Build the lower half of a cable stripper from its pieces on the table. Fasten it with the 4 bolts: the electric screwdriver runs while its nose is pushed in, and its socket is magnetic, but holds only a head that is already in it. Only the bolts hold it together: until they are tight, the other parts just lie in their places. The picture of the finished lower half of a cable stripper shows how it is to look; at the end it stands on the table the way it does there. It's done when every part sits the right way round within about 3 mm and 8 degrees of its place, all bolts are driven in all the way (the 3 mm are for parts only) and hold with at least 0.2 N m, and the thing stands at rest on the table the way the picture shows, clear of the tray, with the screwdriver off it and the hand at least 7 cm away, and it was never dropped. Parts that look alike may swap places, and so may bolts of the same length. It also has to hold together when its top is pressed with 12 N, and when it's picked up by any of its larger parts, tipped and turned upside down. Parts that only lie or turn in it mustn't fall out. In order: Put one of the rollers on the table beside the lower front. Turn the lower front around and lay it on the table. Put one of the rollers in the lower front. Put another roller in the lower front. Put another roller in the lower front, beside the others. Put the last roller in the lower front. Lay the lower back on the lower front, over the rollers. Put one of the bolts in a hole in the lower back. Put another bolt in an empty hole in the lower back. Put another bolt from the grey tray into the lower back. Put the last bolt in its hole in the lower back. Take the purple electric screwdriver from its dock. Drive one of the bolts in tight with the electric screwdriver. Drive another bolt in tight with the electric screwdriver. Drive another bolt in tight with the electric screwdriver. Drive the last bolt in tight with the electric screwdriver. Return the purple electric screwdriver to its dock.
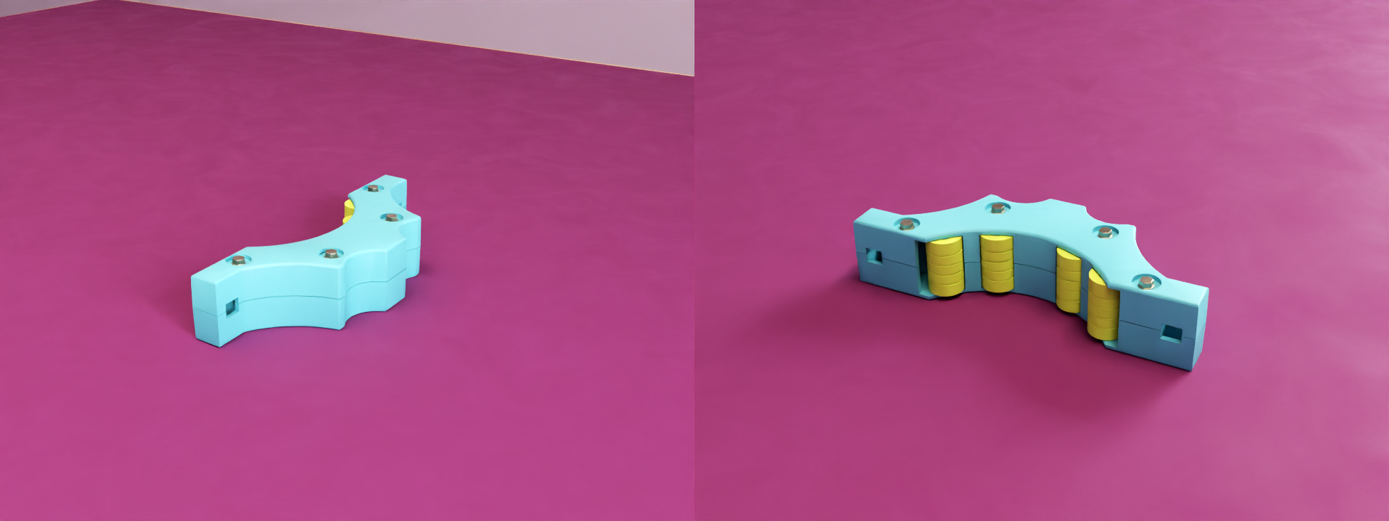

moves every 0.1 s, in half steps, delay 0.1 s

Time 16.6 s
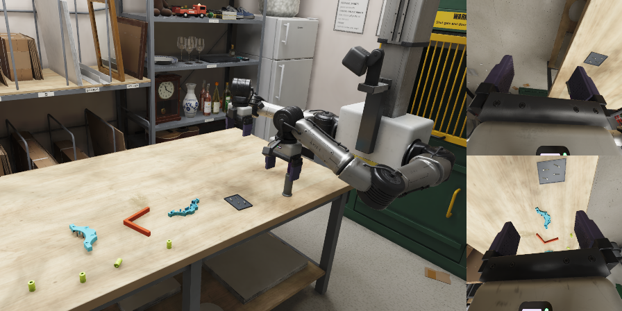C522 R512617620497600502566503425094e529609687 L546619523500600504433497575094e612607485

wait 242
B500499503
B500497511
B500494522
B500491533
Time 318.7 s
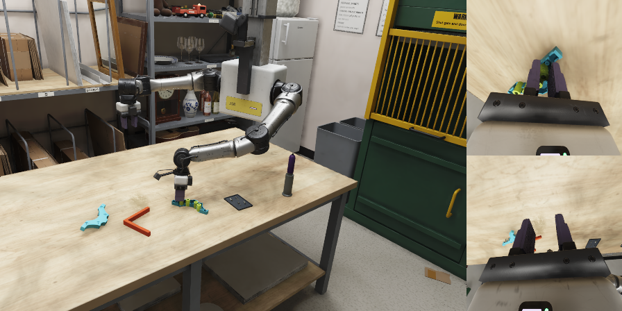C522 R386633653498600497575503566036e385607733 L455693599498599488482512598016e535629624

L503510490523500509500
L503512494513500506500
hold
hold
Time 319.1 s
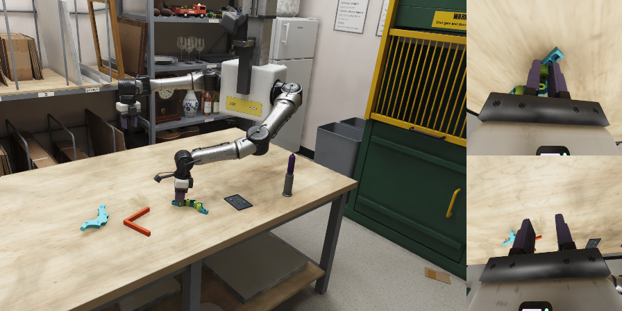C522 R386633653498600497575503566036e385607733 L455693597493600502482497598016e535630624

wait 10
L504510501
L504506501498500498500
L504500502490500497500
L501492504481500493500
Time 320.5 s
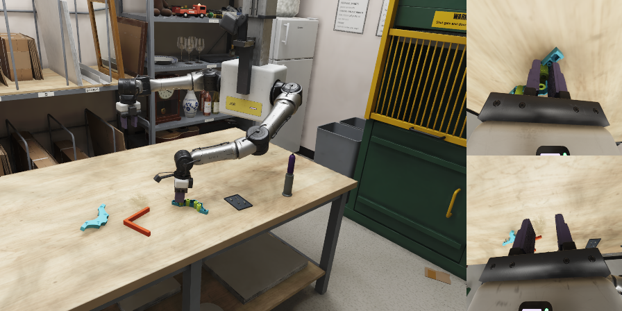C522 R386633653498600497575503566036e385607733 L455693597493600500482498598016e535630624

L499484506473500491500
L495484509467500488500
L493488509467500488500e484480500
L495492507475500491500
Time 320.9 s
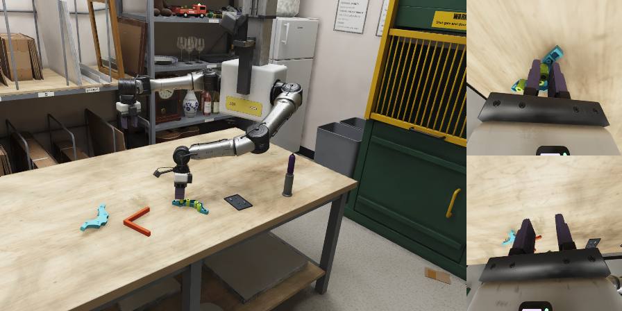C522 R386633653498600497575503566036e385607733 L454691599501598479483521596016e535628624

L498494502484500496500
hold
hold
hold
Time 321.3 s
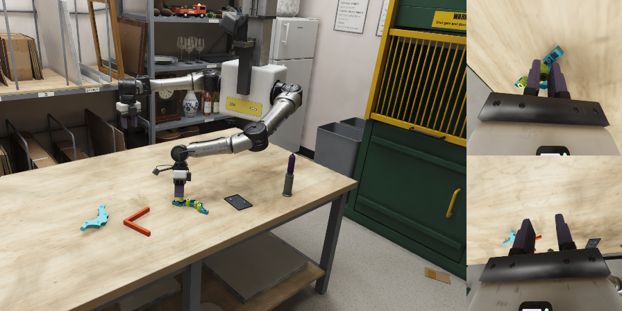C522 R386633653498600497575503566036e385607733 L454690599504595470483531594016e533626624

hold
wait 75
L502500500499502504500
L504500502499506508500
L504504501
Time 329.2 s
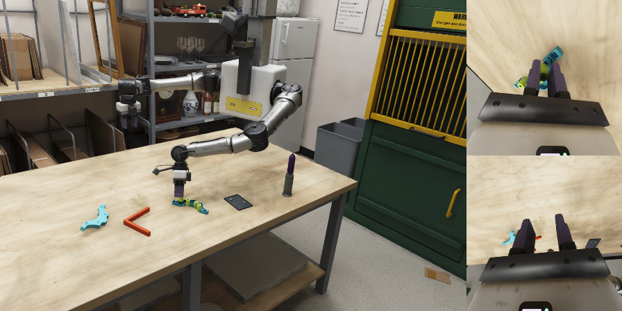C522 R386633653498600497575503566036e385607733 L454690599502595469483530594016e533626623

L502510500501502504500
L500510502
L502510502
L502508500
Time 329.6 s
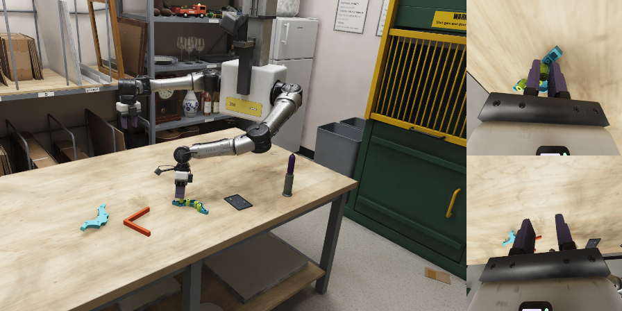C522 R386633653498600497575503566036e385607733 L455691600498595470485530594016e536627622

L502506498
hold
hold
hold
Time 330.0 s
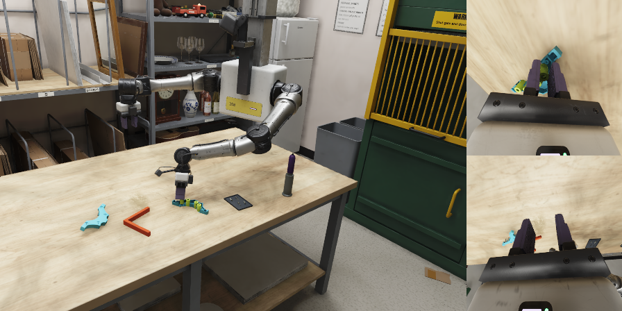C522 R386633653498600497575503566036e385607733 L455693600498595470485530594016e536628623

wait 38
L500502500
hold
L500502498
L498502498
hold
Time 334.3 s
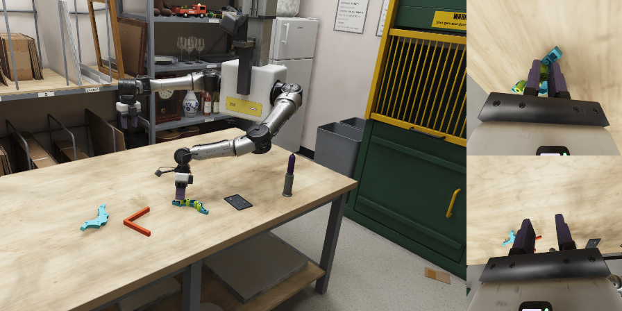C522 R386633653498600497575503566036e385607733 L455693599498595470485530594016e536628623

L498502500
L502502500
L504502501
L502502498
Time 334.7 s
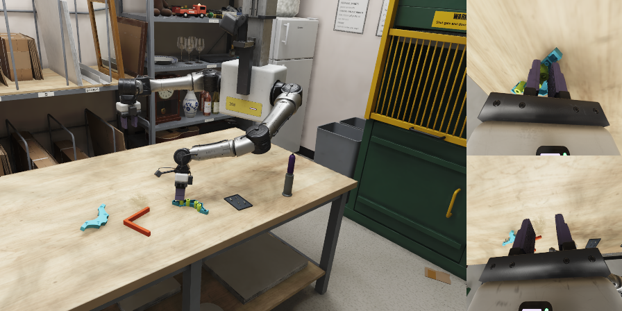C522 R386633653498600497575503566036e385607733 L455693599498595470485530594016e536628623

L498502498
L500502498
hold
L500500498
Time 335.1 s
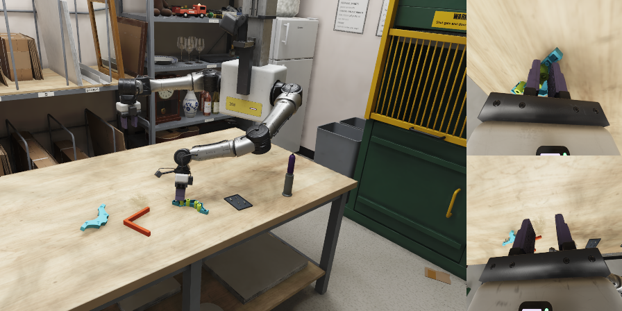C522 R386633653498600497575503566036e385607733 L455694599498595470485530594016e536628623

L498502498
L500502498
hold
hold
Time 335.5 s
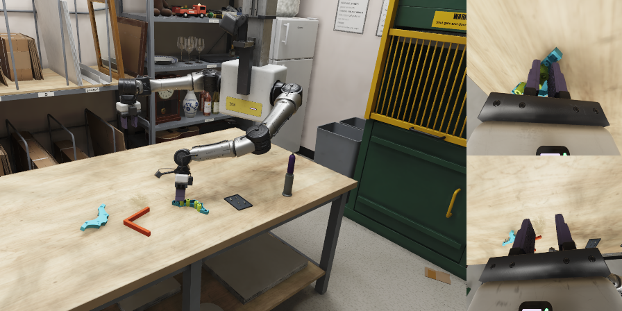C522 R386633653498600497575503566036e385607733 L455694599498595470485530594016e536628623

hold
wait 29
L500502500502500498500
L500502498508502499500
L501500496514504502500
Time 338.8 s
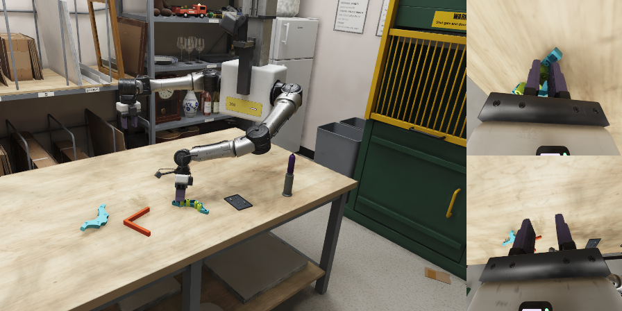C522 R386633653498600497575503566036e385607733 L455694599499596471485528595016e536628623

L502502496517504506500
L502502496519502507500
L504502497519500507500
L504502497519498507500
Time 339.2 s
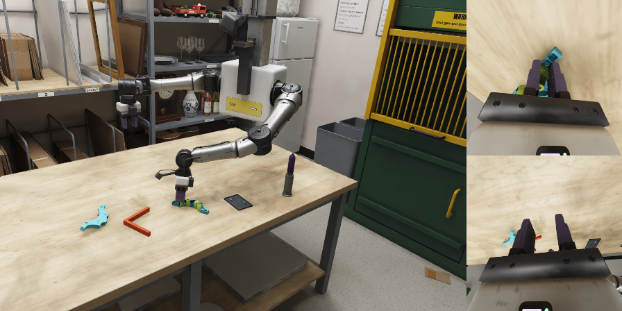C522 R386633653498600497575503566036e385607733 L455694598494599484486515598016e537629623

L504502497519500507500
L502500498517500506500
L500500498513500506500
L498502500510500503500
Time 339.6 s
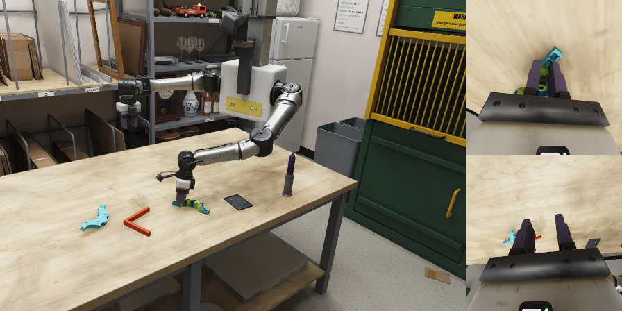C522 R386633653498600497575503566036e385607733 L456694597489599498485501599016e539631622

hold
hold
hold
hold
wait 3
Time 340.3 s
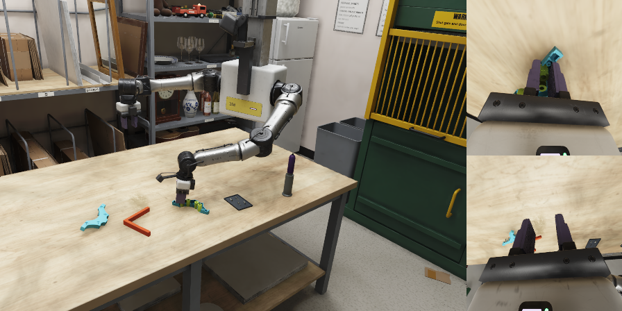C522 R386633653498600497575503566036e385607733 L456694597488599501486498599016e538631623

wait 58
L500500500500500502514
L500500500500500502511
hold
hold
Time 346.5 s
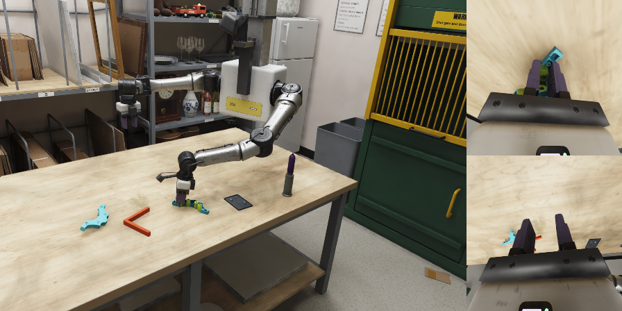C522 R386633653498600497575503566036e385607733 L456694597487599501486498599016e539631622

hold
hold
L500494500
L500484500
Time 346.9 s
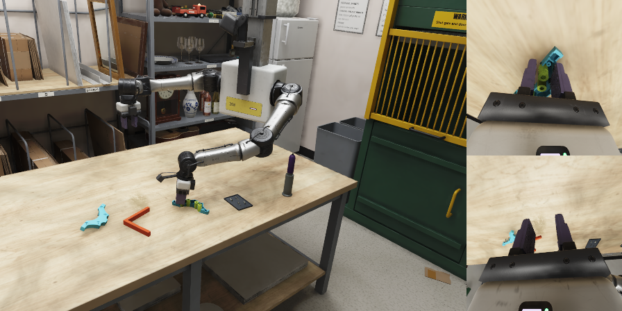C522 R386633653498600497575503566036e385607733 L456694597487599501486498599027e539631622

L500470498
L502456498
L502454500
L498464500
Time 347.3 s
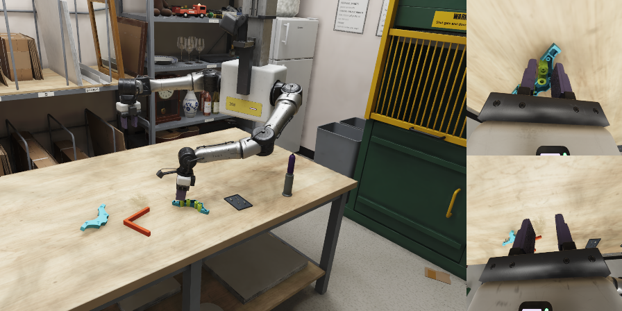C522 R386633653498600497575503566036e385607733 L456688597487599501486498599027e540629621

L498480502502500498500
hold
L500498500500500500500
hold
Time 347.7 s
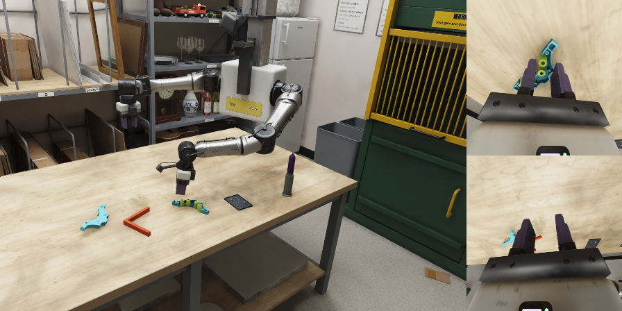C522 R386633653498600497575503566036e385607733 L456682597488599501486497599027e541626620

hold
B500501502
B502505511
B505512525
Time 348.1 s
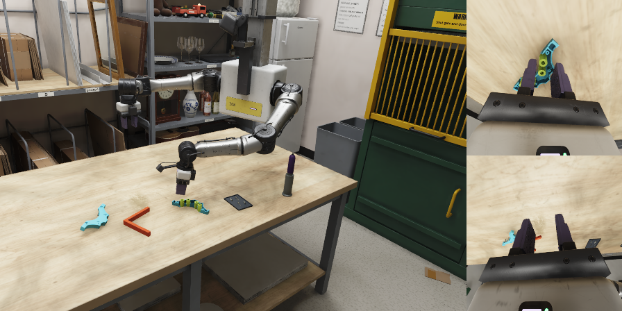C522 R387633653498600497575503566036e386607733 L456682597488599501485497599027e541626620

B507519540
L507498491 B510525553
B513529562
B516532569
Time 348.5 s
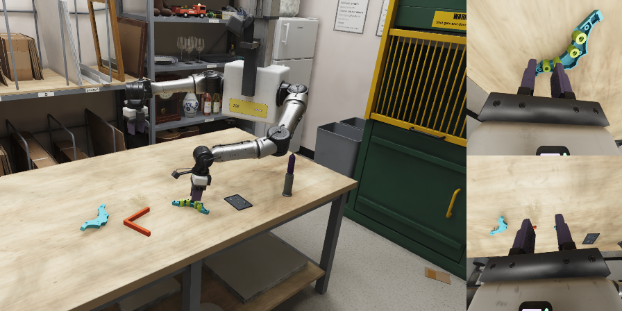C522 R402633632499600497567503574036e392607711 L477682584488599500475497597027e559626615

B519533572
B520532572
B520529569
B520524563
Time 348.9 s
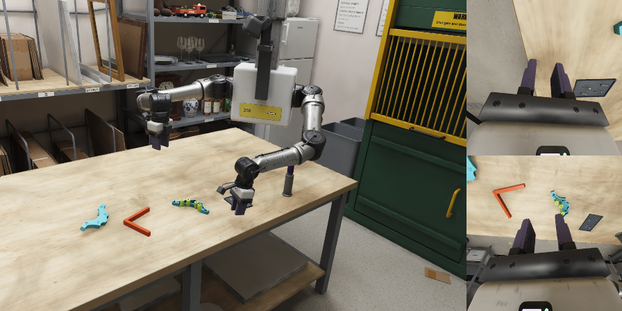C522 R437633593499600497550503587036e411607668 L521682562488599497455497589027e594626611

B518520553
B514515541
L498502504 B510509527
B505504513
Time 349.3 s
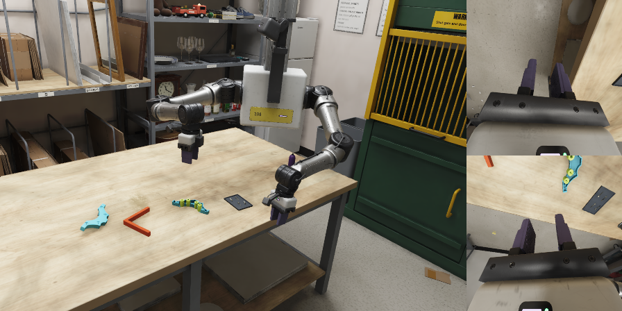C522 R468633567500600497535503594036e429607637 L556682550489599495441497580027e620626611

hold
hold
hold
hold
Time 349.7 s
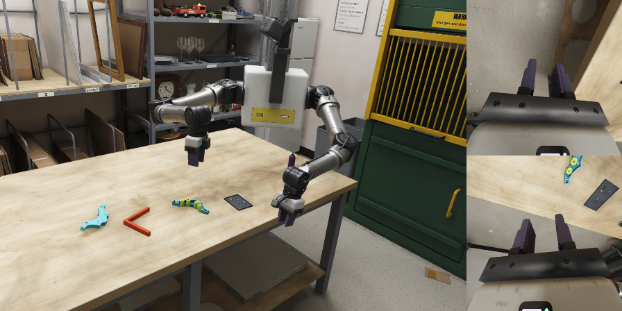C522 R471633564500600497533503594036e432607633 L559683550489599495439497579027e623626611

hold
hold
hold
hold
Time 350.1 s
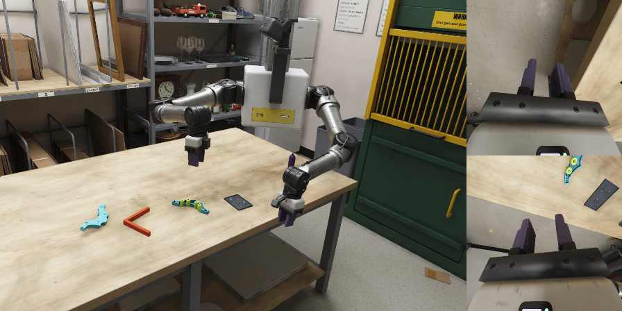C522 R472633564500600497533503594036e432607633 L560682550489599495439497579027e623626611

hold
hold
R496502501500498500500
R484508502502490500500
R467516504504482499500
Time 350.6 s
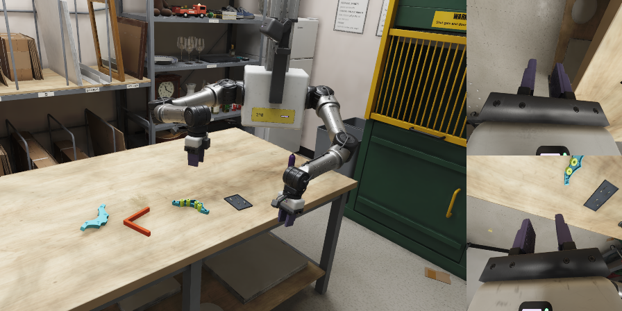C522 R471633564500600497531503595036e431607633 L560682550489599495439497579027e623626611

R447528507506470497500
R430538509508458499500
R416548509510448499500
R408552510512442500500
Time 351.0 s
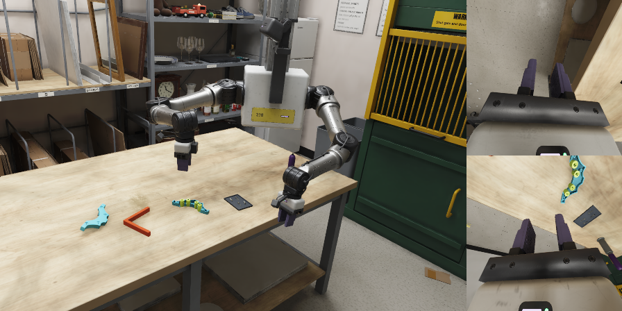C522 R459640565501600503506497600036e428608638 L560682550489599495439497579027e623626611

R401552514512440502500
R401550514512440504500
R399548513511440505500
R400546511511442505500
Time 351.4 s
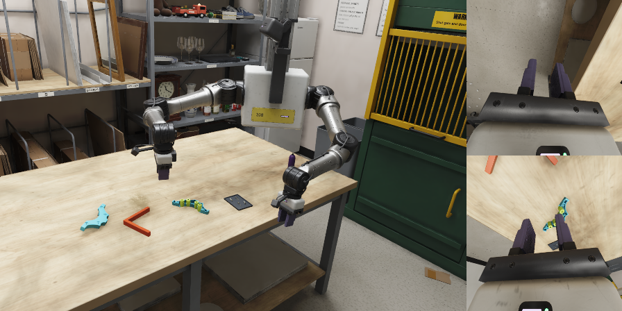C522 R440652567497599512462488592036e424610643 L560682550489599495439497579027e623626611

R400548511511440507500
R400548511509440509500
R398548511507440511500
R398546511507440511500
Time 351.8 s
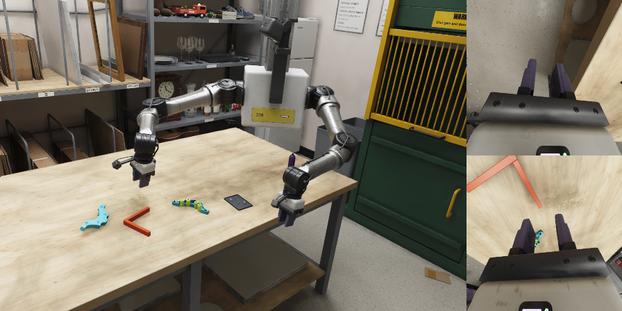C522 R420663569486598516428478565036e421612646 L560682550489599495439497579027e623626611

R400546509507440511500
R406550510505444511500
R414554511503450510500
R426556511501460510500
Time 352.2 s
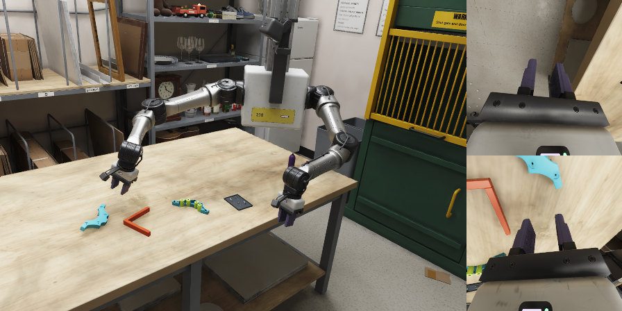C522 R400674573472595512409470529036e419614650 L560682549489599495439497579027e623626611

R445550503499474506500
R462542499499484504500
R480530495
R492518497
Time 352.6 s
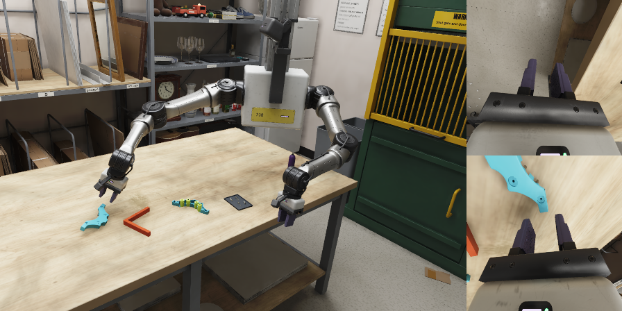C522 R389684575467594507407466512036e420618651 L560682550489599495439497579027e623626611

R496508499
R498502500
hold
hold
hold
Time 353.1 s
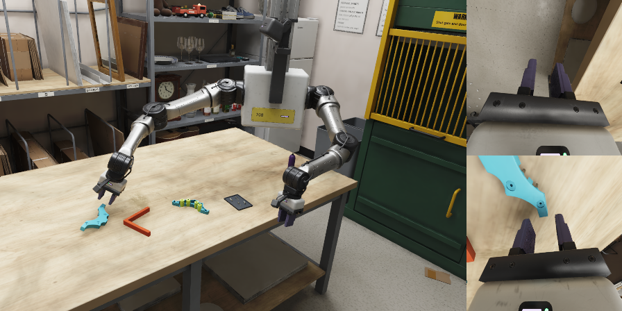C522 R389686574467594507407466512036e421619650 L560682550489599495439497579027e623626611

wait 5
R500502502
R496508501
R492516501
R492524501
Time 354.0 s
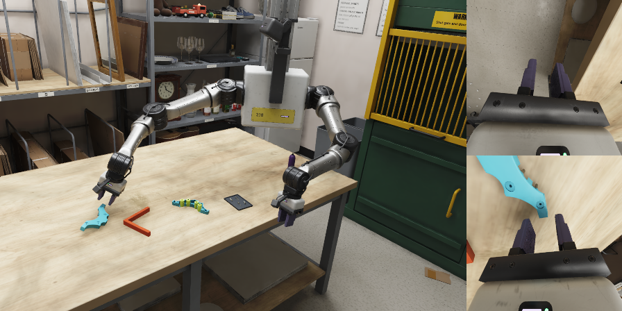C522 R388687574467594507407466512036e421619650 L560682550489599495439497579027e623626611

R492526501500498502500
R490524501500498502489
R490518501
R494512499
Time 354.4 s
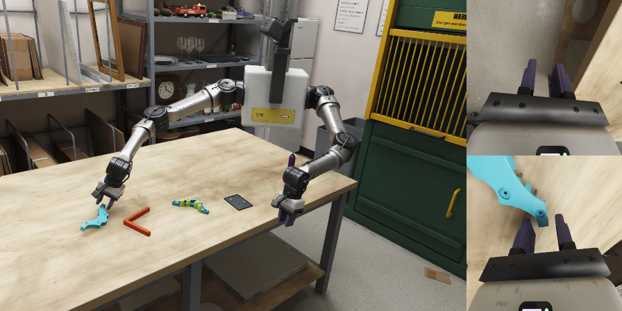C522 R386692575466594506407465511035e423622648 L560682550489599495439497579027e623626611

R498506500
hold
hold
R500500500500500500475
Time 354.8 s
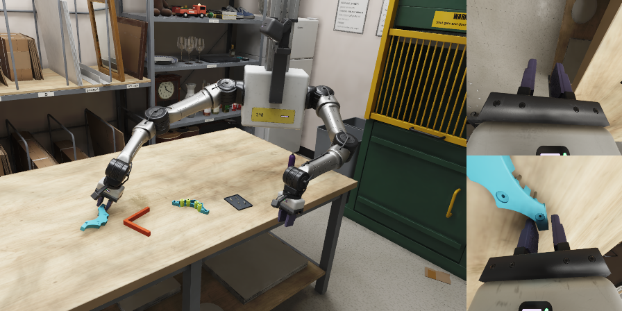C522 R386693575466594506407465511025e424623647 L560682550489599495439497579027e623626611

hold
hold
hold
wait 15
R500496500
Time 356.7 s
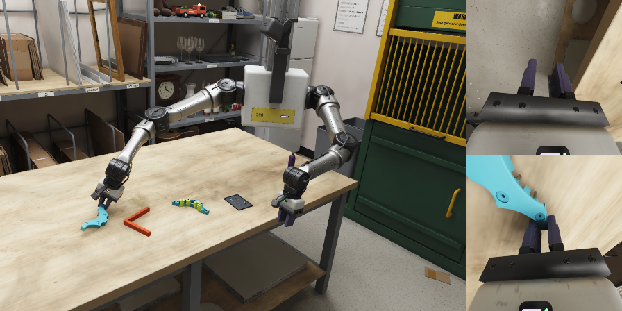C522 R386693575466594506407465511015e424623647 L560682550489599495439497579027e623626611

R498488498
R498476498
R502464500500498500500
R514456504500492500500
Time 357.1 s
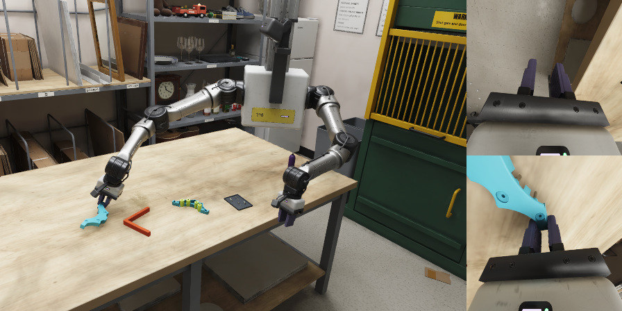C522 R386690574466594506407465511015e423622648 L560682550489599495439497579027e623626611

R531454512498484498500
R551462525499474494500
R568474535501462492500
R582484541501454492500
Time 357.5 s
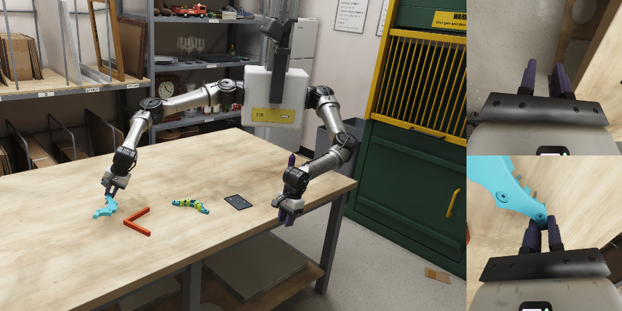C522 R394680579467594500406467496015e416615657 L560682549489599495439497579027e623626611

R591488542503450490500
R598492541503448490500
R604498541503448490500
R604504541505448491500e488482531
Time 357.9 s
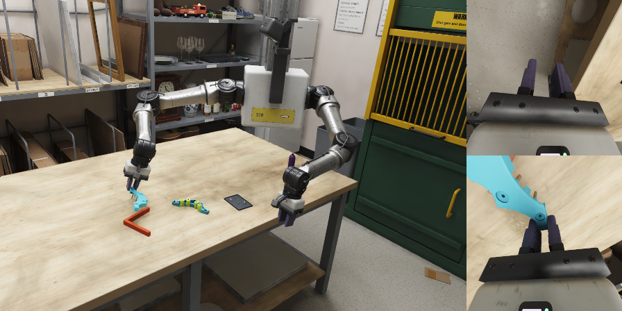C522 R414678589474596490412472461015e409610670 L560682550489599495439497579027e623626611

R602506541505448491500
R600504541505448493500
R595504542507448493500
R593504542507448493500
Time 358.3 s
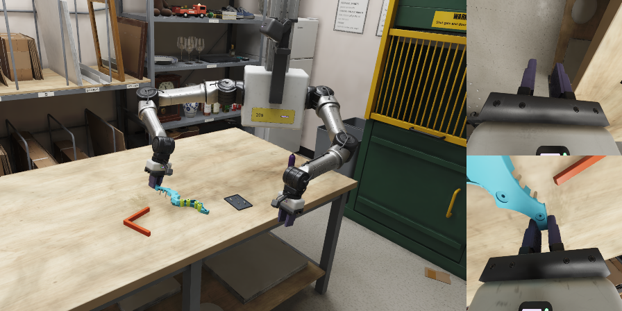C522 R436678600484598486433479429015e407608676 L560682550489599495439497579027e623626611

R587502541507452495500
R576504538507460495500
R559512530504470497500
R538518521504480499500
